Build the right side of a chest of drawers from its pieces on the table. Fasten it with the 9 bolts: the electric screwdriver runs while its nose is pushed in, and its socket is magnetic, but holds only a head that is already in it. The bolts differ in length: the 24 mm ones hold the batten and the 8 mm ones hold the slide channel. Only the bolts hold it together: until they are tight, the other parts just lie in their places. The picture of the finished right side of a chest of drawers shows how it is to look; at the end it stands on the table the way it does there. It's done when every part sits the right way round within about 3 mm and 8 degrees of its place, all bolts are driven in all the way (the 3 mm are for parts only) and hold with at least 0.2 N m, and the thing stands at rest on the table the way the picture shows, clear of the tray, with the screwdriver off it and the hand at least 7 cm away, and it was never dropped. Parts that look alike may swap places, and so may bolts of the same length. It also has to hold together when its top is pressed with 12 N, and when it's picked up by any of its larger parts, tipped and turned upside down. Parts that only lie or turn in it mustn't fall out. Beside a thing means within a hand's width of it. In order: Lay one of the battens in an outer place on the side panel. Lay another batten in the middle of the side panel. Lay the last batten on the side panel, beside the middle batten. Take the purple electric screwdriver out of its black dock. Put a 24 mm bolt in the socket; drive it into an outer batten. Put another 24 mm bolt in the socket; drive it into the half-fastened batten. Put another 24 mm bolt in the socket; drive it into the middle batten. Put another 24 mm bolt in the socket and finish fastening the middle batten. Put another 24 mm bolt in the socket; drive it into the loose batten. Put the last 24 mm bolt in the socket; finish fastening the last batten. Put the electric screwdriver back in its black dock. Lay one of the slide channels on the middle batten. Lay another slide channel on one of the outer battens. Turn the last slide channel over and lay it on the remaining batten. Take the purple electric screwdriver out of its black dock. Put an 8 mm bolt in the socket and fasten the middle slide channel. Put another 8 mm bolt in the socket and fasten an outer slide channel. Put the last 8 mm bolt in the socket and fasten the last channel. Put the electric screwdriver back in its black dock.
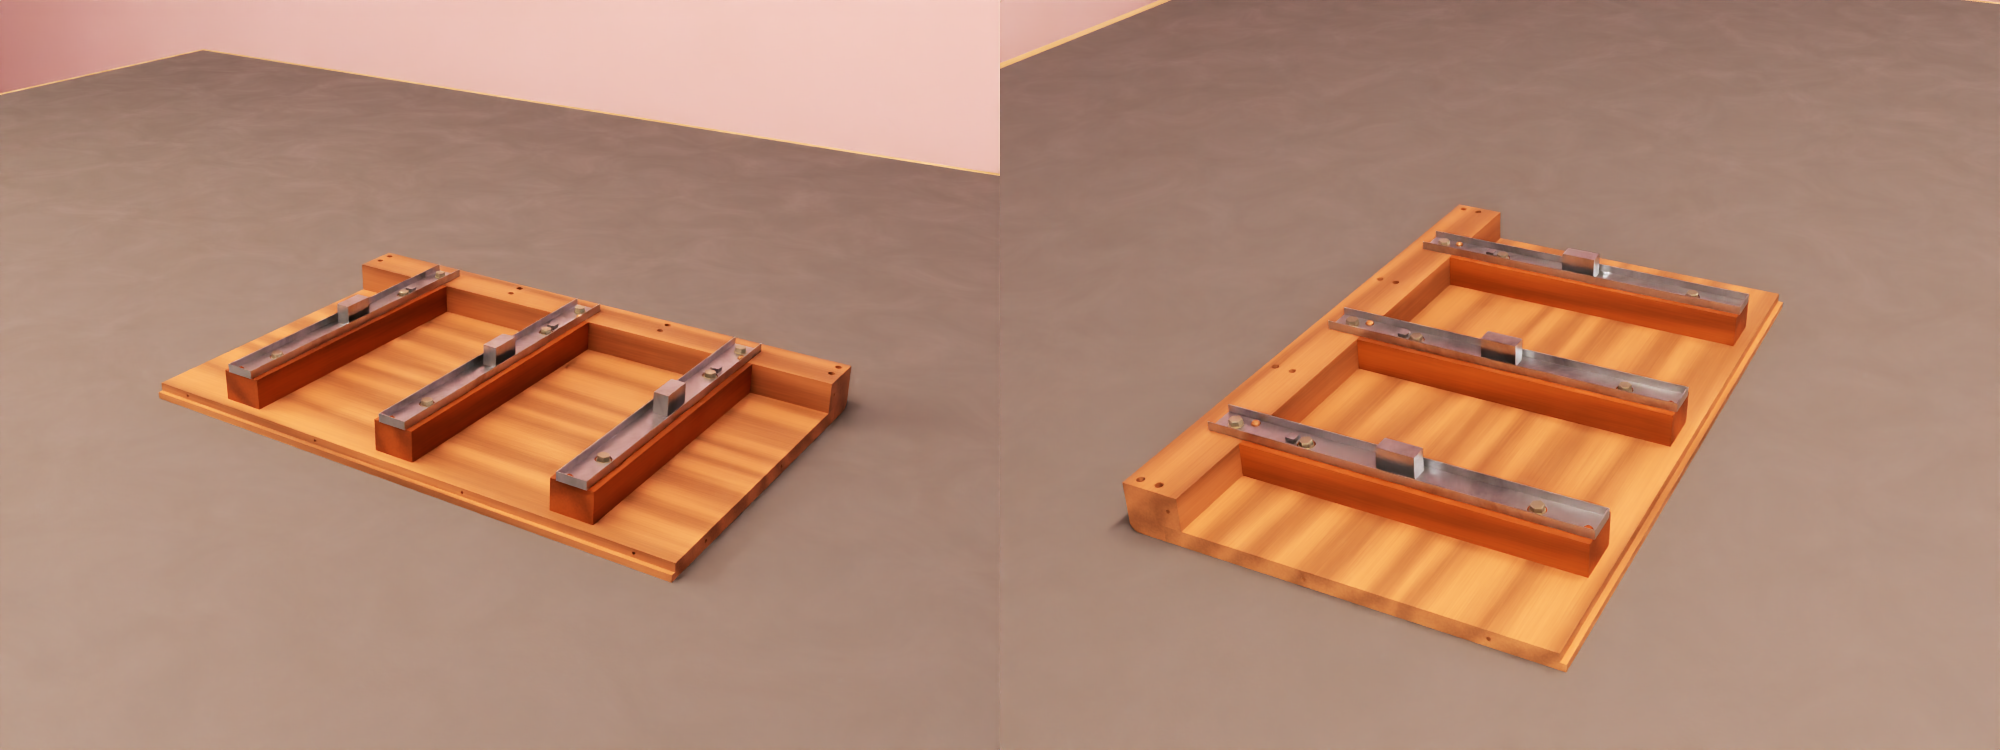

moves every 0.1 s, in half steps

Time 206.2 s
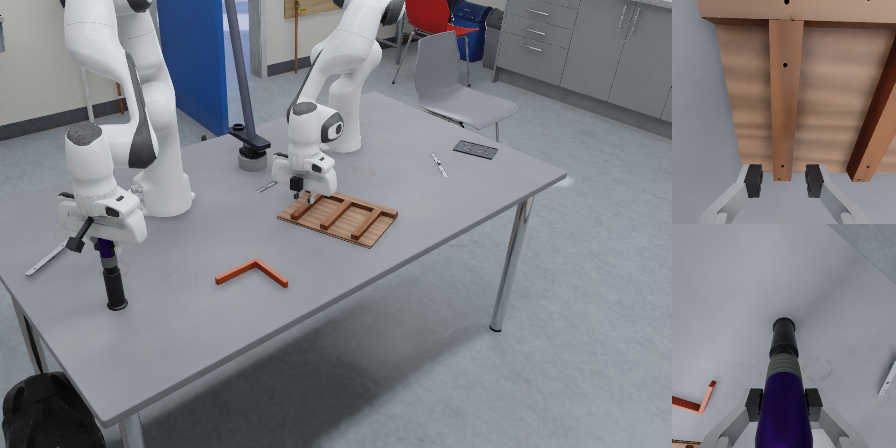C532 R387706538500600502404500529035e376586631 L493734649502600498591497458030e536603721

L534488518500468500500
L549484526501456502500
L568478536501438502500
L582472546500424500500
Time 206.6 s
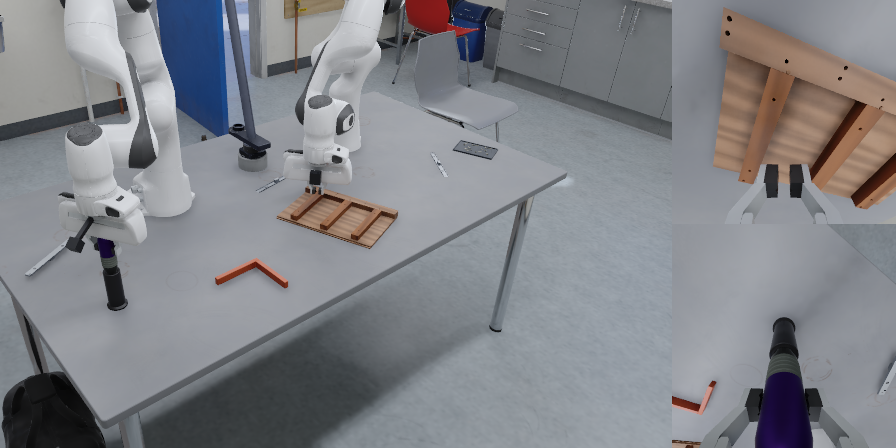C532 R387706538500600502404500529035e376586631 L505730656502600499600498495010e536597728

L590468552500418500500
L595468555501416502500
L594470554501418502500
L591472551502420499500
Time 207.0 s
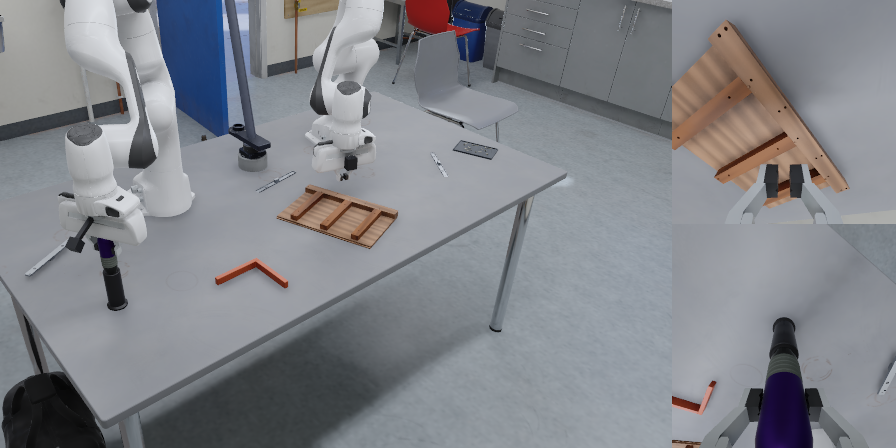C532 R387706538500600502404500529035e376586631 L524723666501600499585499553010e533589743

L590474552502418499500
L591474553503416500500
L594478551501414502500
L596482547500414500500
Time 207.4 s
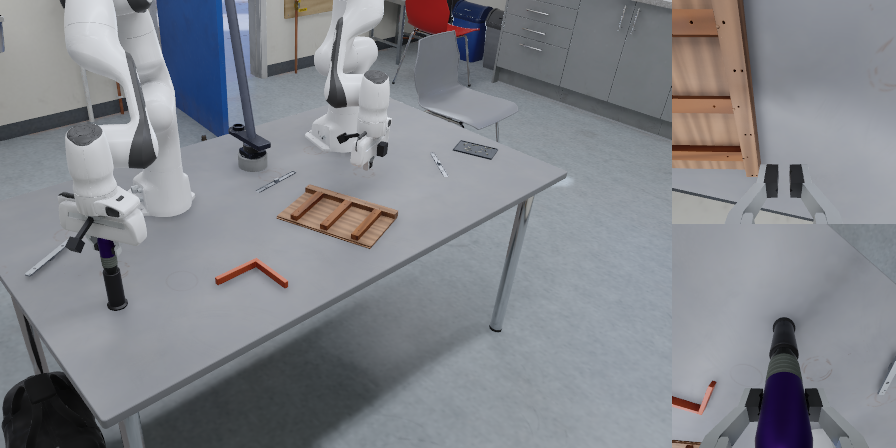C532 R387706538500600502404500529035e376586631 L544718677500600500538500593010e528584754

L596490547502418499500
L596494544503420500500
L600496546503418500500
L603496549502416499500
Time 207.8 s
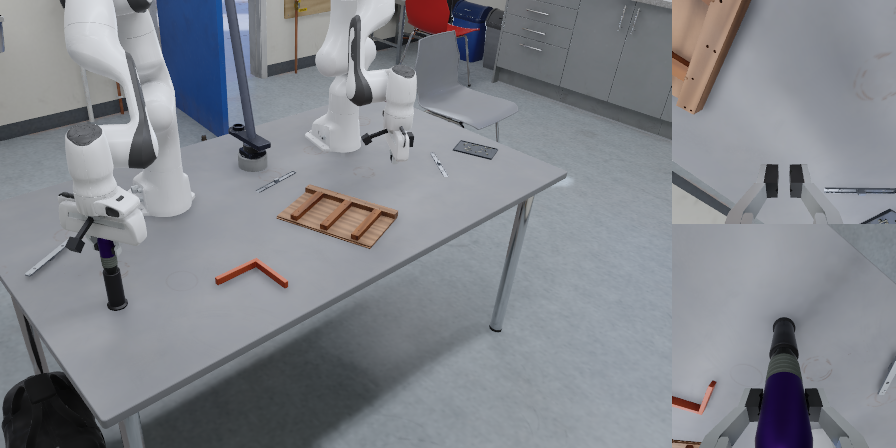C532 R387706538500600502404500529035e376586631 L565717686499600501478499597010e529583758

L600498554500416500500
L594498557500416500500
L588498559502418499500
L582498561502420499500
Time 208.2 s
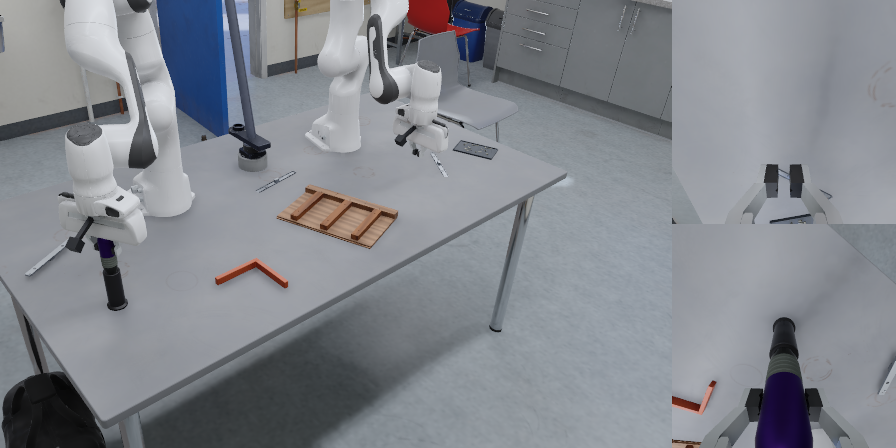C532 R387706538500600502404500529035e376586631 L584716699498600500425499567010e532583761

L577502571500418500500
L576506579500416500500
L576504582502414499500
L576500582502416499500
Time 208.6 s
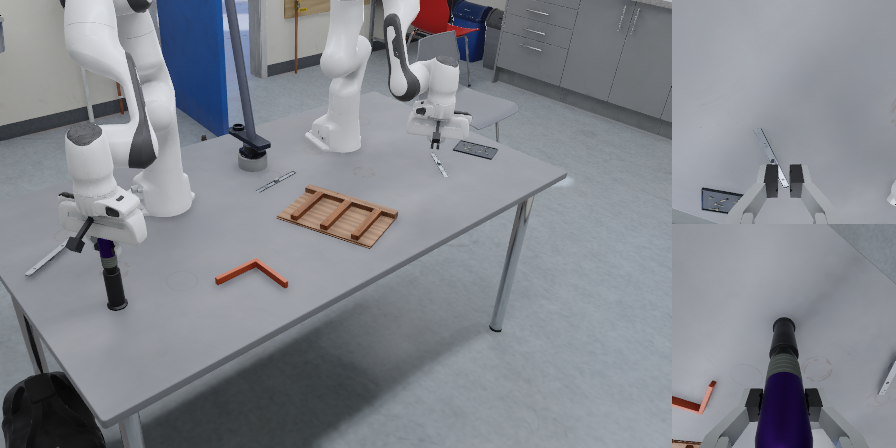C532 R387706538500600502404500529035e376586631 L601717715498600499401498510010e536583763

L574502579502418499500
L574508576500420500500
L575514575500420500500
L577520577500416500500
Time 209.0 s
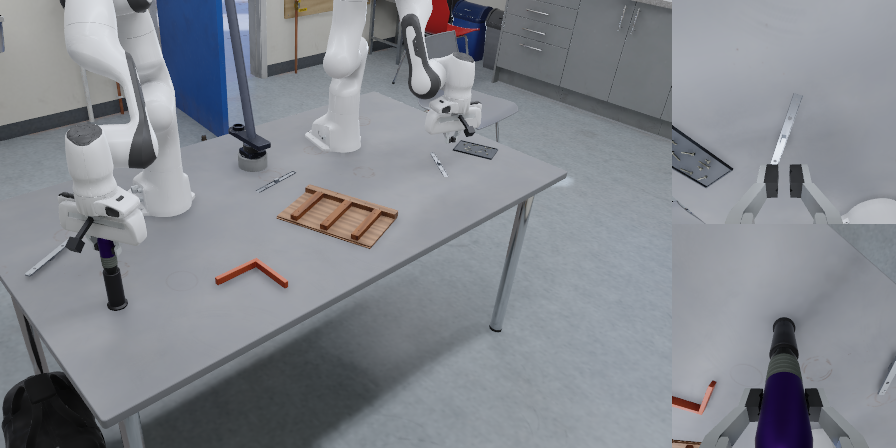C532 R387706538500600502404500529035e376586631 L616719732498600498412498452010e543584765

L576528579502414499500
L575534581502416499500
L571534576500418500500
L569530570500420500500
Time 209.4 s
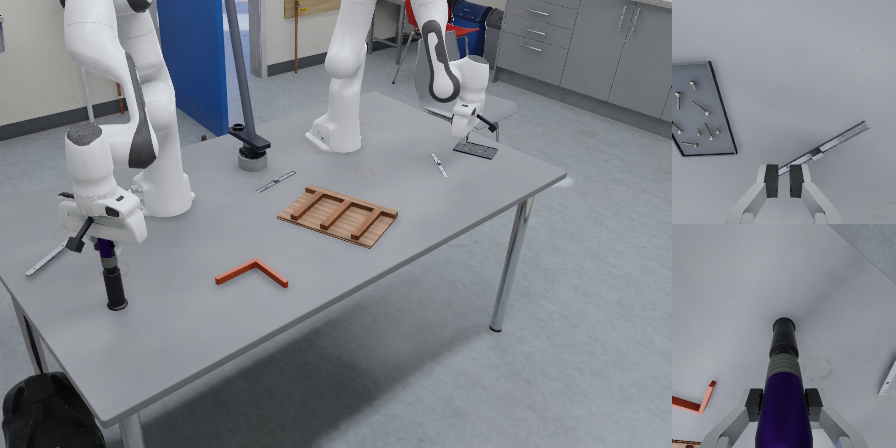C532 R387706538500600502404500529035e376586631 L632726748499600497457497410010e556589766

L571528570502420499500
L573530572502420499500
L564534569502426499500
L552536558502438499500
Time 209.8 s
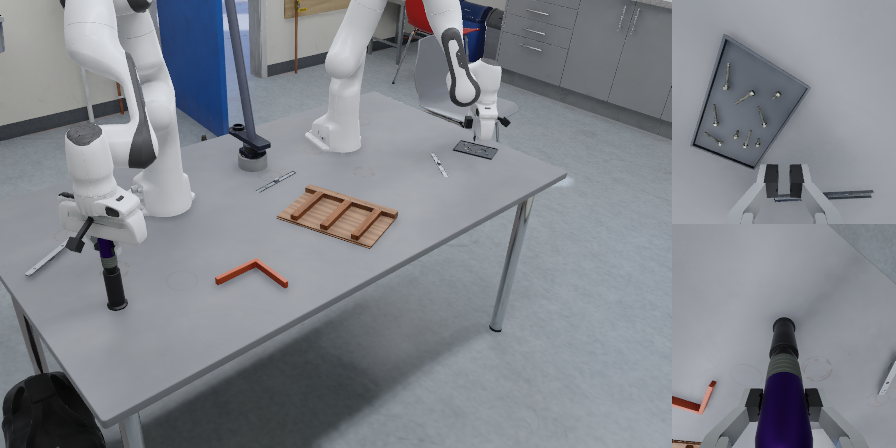C532 R387706538500600502404500529035e376586631 L645732763500600498512498401010e568595766

L538532541502456499500
L525526526499472498500
L513520512499488498500
L504516505502496499500
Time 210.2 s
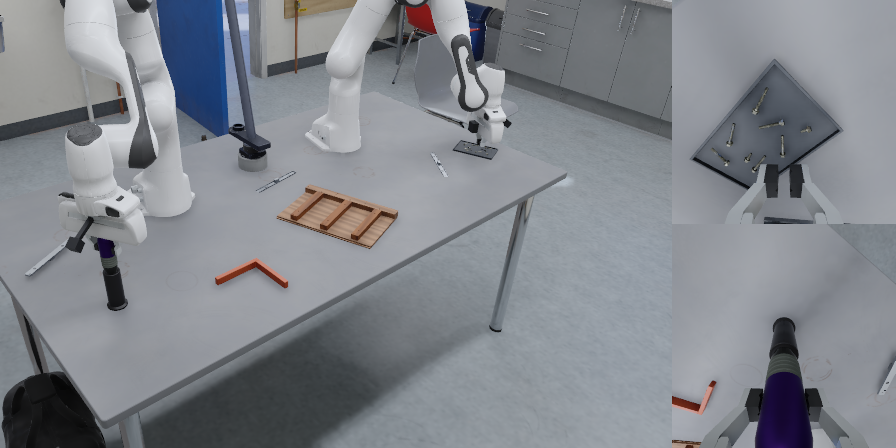C532 R387706538500600502404500529035e376586631 L650737768501600498530498405010e575600766

L502508499502500499500
hold
hold
hold
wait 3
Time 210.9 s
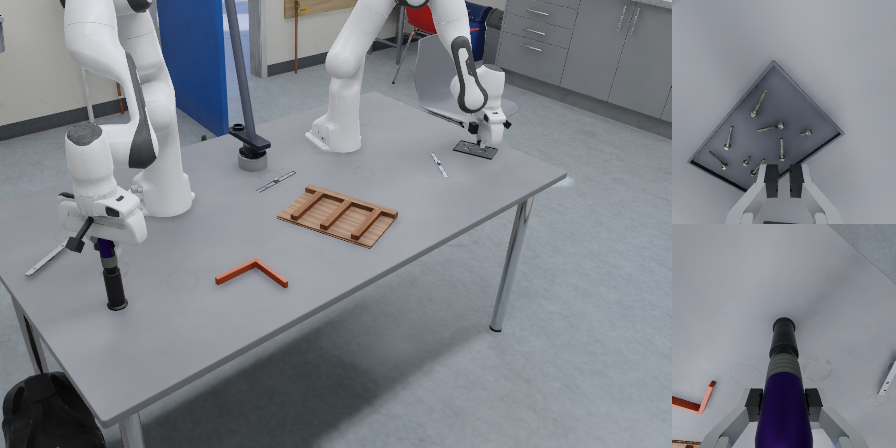C532 R387706538500600502404500529035e376586631 L650738768501600498530498405010e575601765

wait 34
L500502500
L501506502
L501512502498498501500
L501518504
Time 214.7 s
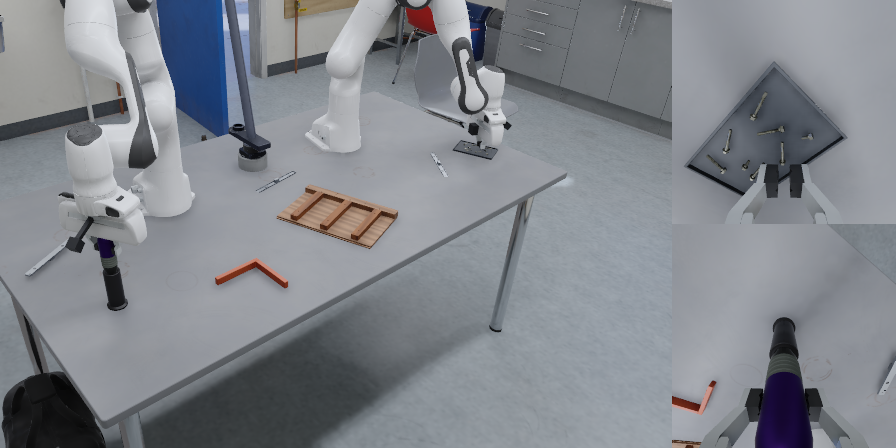C532 R387706538500600502404500529035e376586631 L650740768501600498531498405010e576602765

L500522503500498500500
L501522502
L500518500
L500514500
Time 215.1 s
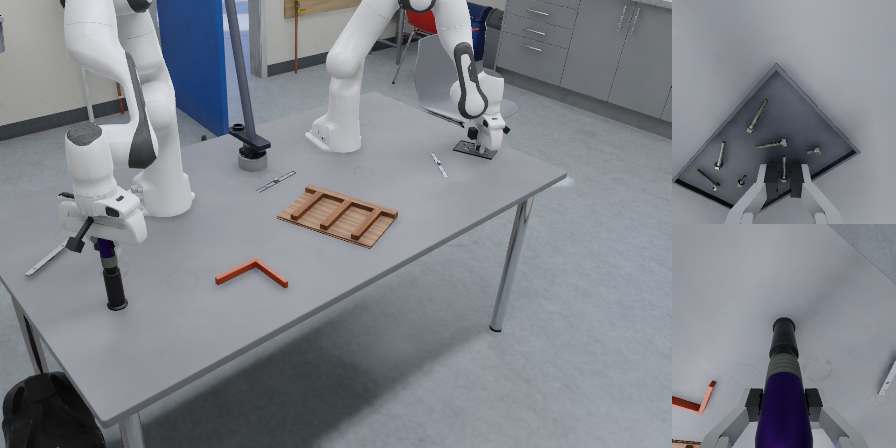C532 R387706538500600502404500529035e376586631 L650744769501600498531498405010e579604765

L500512500
L500510500500500500497
hold
L501502502500500500497
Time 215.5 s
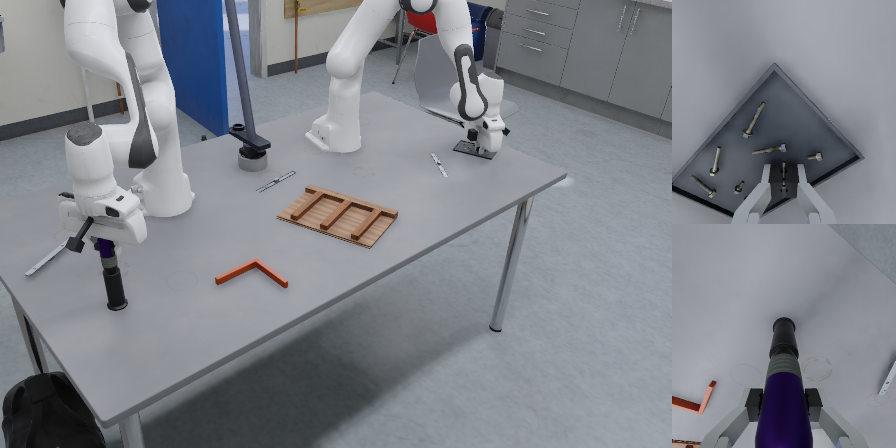C532 R387706538500600502404500529035e376586631 L650745769501600498531498405003e580605765

hold
hold
hold
L500502500
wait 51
R500496500 L500496500
R500490500 L500488500
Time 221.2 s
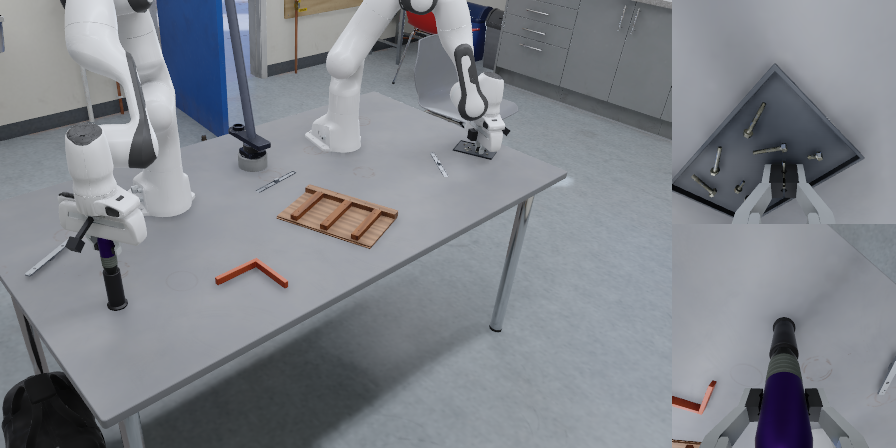C532 R387706538501600502404500529035e376586631 L650745769501600498531498405002e580605765

R500478500 L496474495498498501500
R500468500e541490520 L490464488497496503500
R500460500e501494526 L480456477493496504500
R498452501 L470450465490494506500
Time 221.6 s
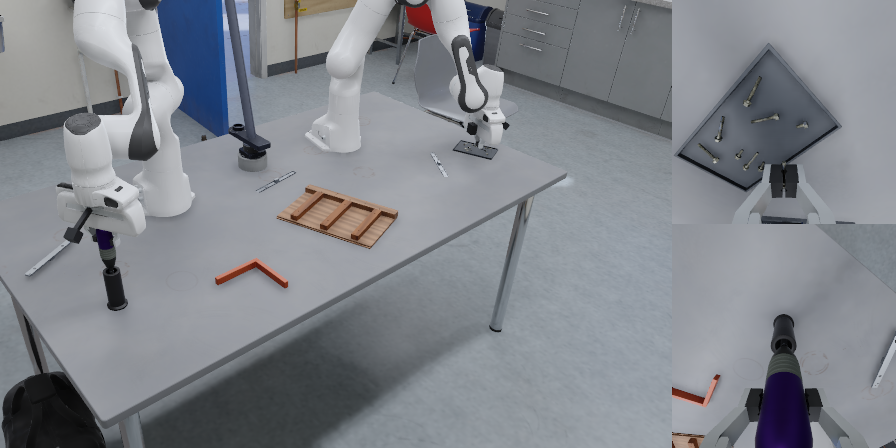C532 R387700538500600502404500529035e381584635 L648738766499600495533496406002e575600766

R499440498 L457446453485490507500
R500434500 L441446438481488511500
R502426499 L430446428476488512500
R502420499 L428444422476488512500
